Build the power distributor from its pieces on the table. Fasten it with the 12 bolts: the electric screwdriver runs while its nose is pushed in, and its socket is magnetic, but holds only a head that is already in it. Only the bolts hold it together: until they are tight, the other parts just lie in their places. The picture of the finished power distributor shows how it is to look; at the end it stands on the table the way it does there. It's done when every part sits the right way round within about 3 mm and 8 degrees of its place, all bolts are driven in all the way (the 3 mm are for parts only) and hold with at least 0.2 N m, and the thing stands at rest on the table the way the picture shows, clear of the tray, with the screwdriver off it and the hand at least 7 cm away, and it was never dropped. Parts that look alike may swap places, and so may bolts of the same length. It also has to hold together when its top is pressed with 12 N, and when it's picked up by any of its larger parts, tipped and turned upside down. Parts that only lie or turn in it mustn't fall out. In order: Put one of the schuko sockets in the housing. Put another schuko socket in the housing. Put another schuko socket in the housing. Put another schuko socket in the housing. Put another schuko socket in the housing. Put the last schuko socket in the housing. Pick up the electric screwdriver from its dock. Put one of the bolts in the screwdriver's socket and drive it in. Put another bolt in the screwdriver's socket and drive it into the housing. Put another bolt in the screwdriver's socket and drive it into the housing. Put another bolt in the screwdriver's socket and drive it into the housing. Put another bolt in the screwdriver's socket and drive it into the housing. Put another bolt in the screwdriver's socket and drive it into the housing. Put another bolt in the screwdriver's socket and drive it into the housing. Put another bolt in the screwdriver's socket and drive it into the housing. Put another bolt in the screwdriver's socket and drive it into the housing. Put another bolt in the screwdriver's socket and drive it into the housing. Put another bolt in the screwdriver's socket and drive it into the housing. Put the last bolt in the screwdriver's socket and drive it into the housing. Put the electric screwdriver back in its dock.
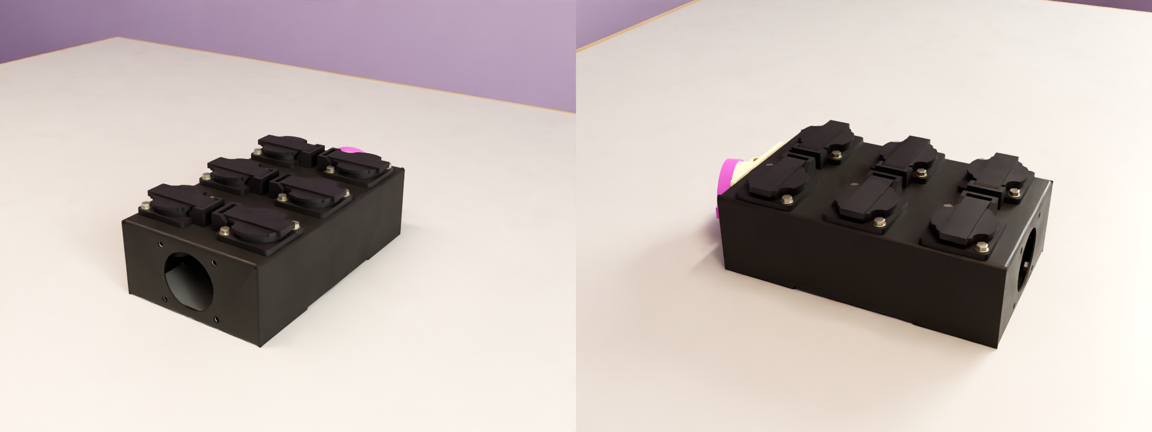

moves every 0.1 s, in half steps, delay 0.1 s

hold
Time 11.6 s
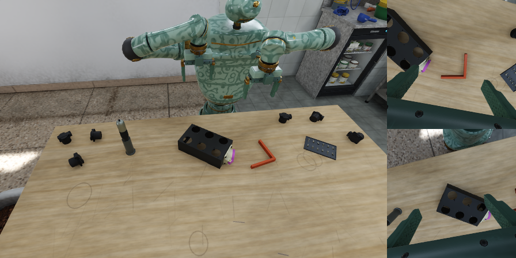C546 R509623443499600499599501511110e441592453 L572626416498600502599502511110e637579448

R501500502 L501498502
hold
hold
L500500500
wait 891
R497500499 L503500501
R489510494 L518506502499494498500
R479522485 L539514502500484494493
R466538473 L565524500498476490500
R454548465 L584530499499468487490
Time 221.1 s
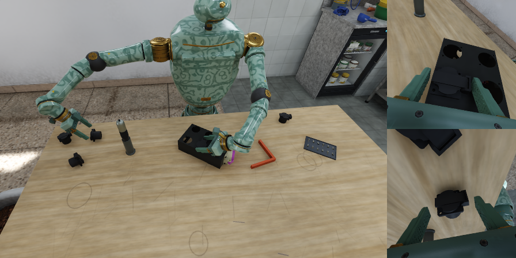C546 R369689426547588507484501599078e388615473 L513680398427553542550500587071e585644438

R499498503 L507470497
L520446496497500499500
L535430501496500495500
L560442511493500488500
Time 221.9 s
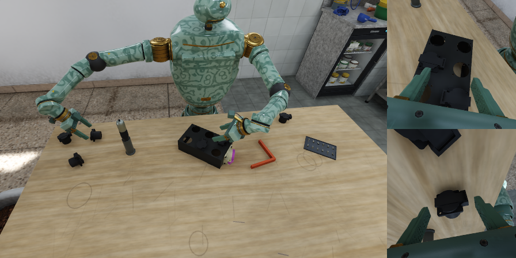C546 R369689426547588507484500599078e388615473 L538666403437569535549501587071e612637442

L607492531486502475500
L609492530489502477500
L609492530489500477500e574474542
L609492532486500475500
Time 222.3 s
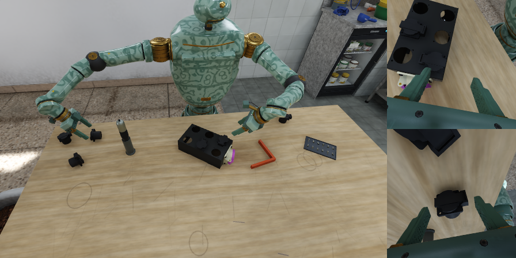C546 R369689426547588507484500599078e388615473 L560664409450582527549502587071e629631450

L609492532486502475500
L611490529488502475500
L611490529488500475500e554474556
L611490529486500475500
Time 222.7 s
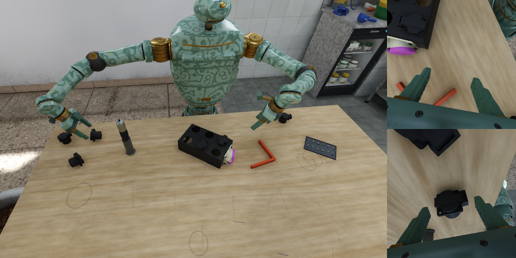C546 R369689426547588507484501599078e388615473 L583662416465592518549502587071e643625462

L609490532486502475500
L609490532488502475500
L609488532488500475500
L604490530488500475500
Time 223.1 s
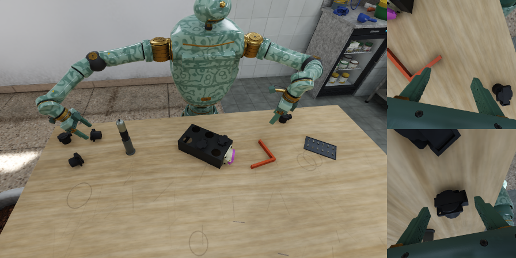C546 R369689426547588507484500599078e388615473 L606660422482598508550502587071e653620477

L599490528487500477500
L579490520491500482500
L557492514495500487500
L533496506496500491500
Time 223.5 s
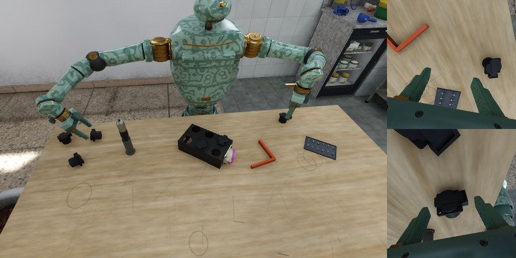C546 R369689426547588507484501599078e388615473 L623657427496600500550502587071e658617488

L512498504
hold
hold
hold
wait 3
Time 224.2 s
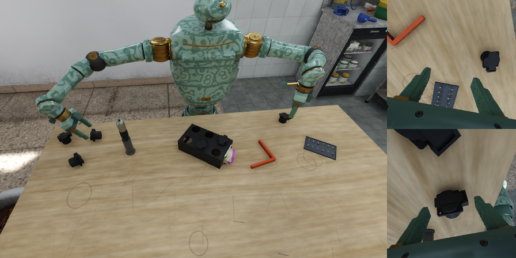C546 R369689426547588507484500599078e388615473 L624657427497600500550502586071e658617489

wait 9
R504508500
R509516501500502500500
R510522503
R508524503
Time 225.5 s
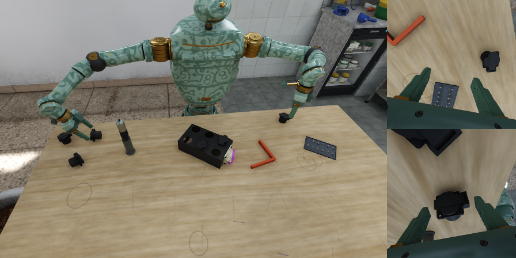C546 R370692426547588507485500599078e388616474 L624657427497600500550502586071e658617489

R507520502
R504514500
hold
hold
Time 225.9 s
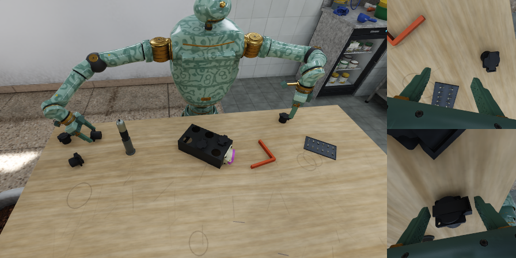C546 R371695427547588507485500599078e388617473 L624657427497600500550502586071e658617489

R500500500499500498460
R500500500499500498460
R500500500500500500460
R498498501499500503490
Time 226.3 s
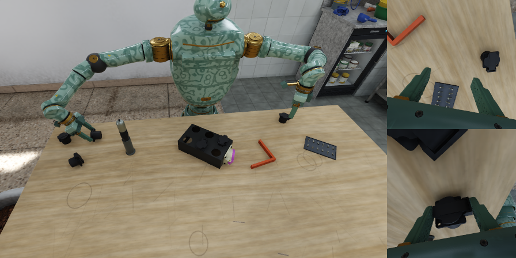C546 R371695427548587507485501599062e388617472 L624657427497600500550502586071e658617489

R498498501500500500490
R501500502500500500490
hold
hold
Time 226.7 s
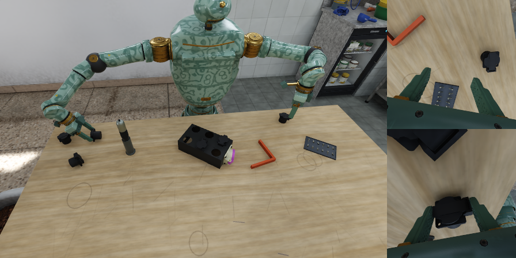C546 R371695427547588507485501599062e388617473 L624657427497600500550502586071e658617489

hold
hold
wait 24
R500494500
R498478501
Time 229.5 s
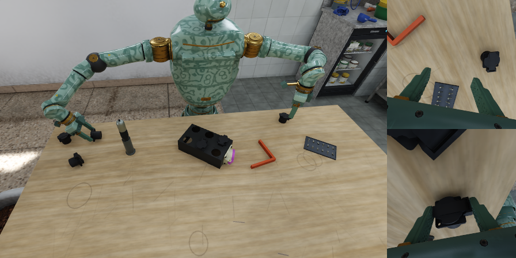C546 R371695427547588507485501599062e388617473 L624657427497600500550502586071e658617489

R498456501
R501430502
R503412501
R501406502
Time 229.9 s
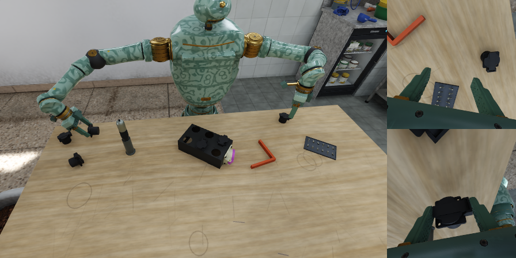C546 R371682427547588506485501599062e386614480 L624657427497600500550502586071e658617489

R503406501
R509406501
R516408498
R531414496502500499500
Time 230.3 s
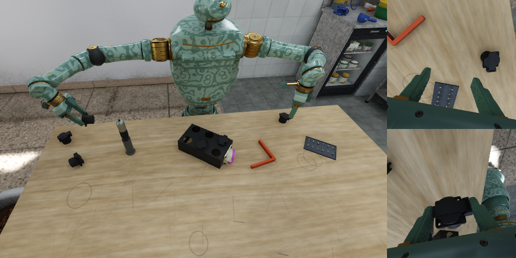C546 R373662426547588506485501599062e385612484 L624657427497600500550502586071e658617489

R551424493503500501500
R573440488503502503500
R592458487504502505500
R603476487504502505500
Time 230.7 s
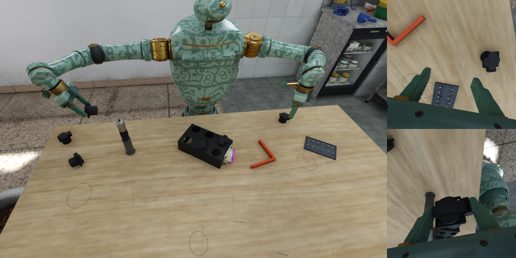C546 R387649424544590507486499599062e385612487 L624657427497600500550502586071e658617489

R607490488503502503500
R607496488503502503500
R606498486504502505500
R606498486505504507500
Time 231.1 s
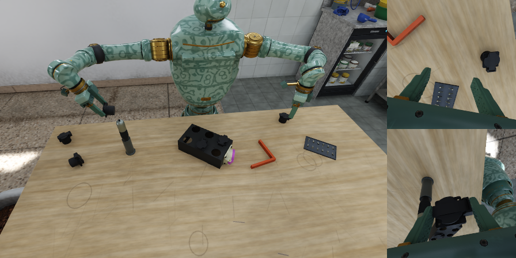C546 R409648421540591509488496599062e385612486 L624657427497600500550502586071e658617489

R606498486506504509500
R606500486506506510500
R606502486507506512500
R606500486508506514500e521466434
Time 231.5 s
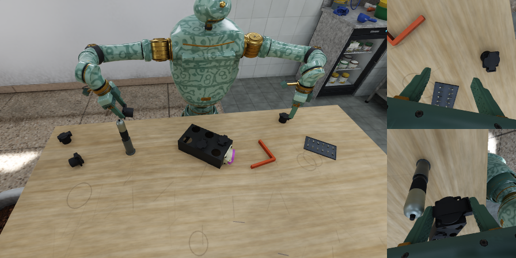C546 R431648418532594511493491599062e387609477 L624657427497600500550502586071e658617489

R609498487508508516500 Le500506500
R607498488507510519500e540458416
R606504486509510522500 Le501510497
R604498487508512527500e568448400
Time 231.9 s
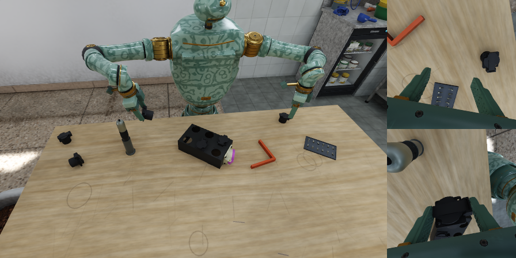C546 R453648415518597515501485599062e395601459 L624657427497600499550502587071e658616489

R601504490510514530500 Le502508499
R601494488509516535500e602446399
R600502491510518541500
R596496486507520551500
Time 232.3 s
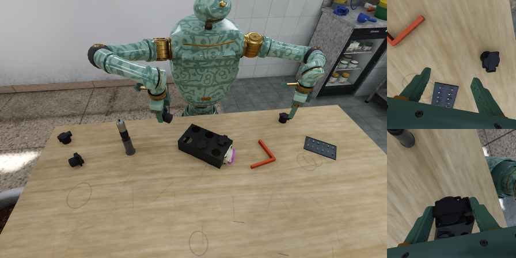C546 R477648413490597523520480596062e417591437 L624657427497600500550502586071e658617489

R588498489506524560500
R576494491502524566500
R560492494499522567500
R543492496493518565500
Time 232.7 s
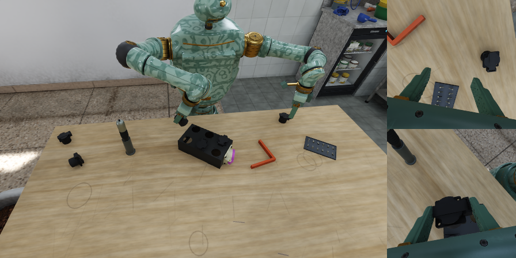C546 R490647411455584529542491591062e453583425 L624658427497600500550502586071e658617489

R531496496492516561500
R523510498493514554500
R519526499493510543500
R513540499495506530500
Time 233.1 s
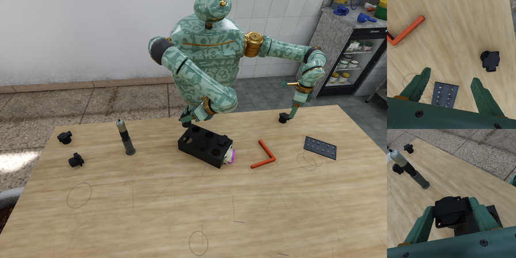C546 R496649410428562531550515585062e481584426 L624658427497600500550502586071e658617489

R507548502498502516500
R501554502498500507500
R498554501499500503500
R498554501
